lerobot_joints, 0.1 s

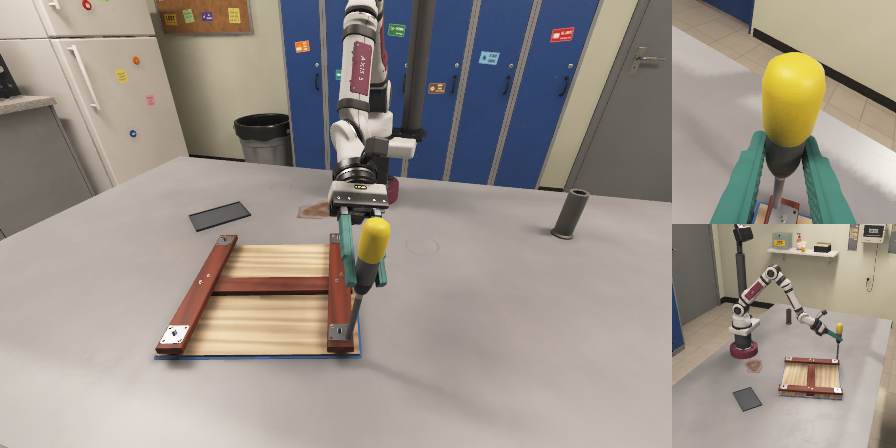R joints -5 36 115 145 37 -7, 560 101 161, 81 29 -51, 43 -89 17, 29. Camera 867 158 434, -81 -26 -52, -29 96 -2
{"j1.pos": -4.6, "j2.pos": 36.1, "j3.pos": 114.6, "j4.pos": 145.0, "j5.pos": 37.1, "j6.pos": -6.8, "grip.pos": 36}

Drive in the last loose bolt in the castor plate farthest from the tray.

{"j1.pos": -4.7, "j2.pos": 36.3, "j3.pos": 114.6, "j4.pos": 145.3, "j5.pos": 37.3, "j6.pos": -7.1, "grip.pos": 0}
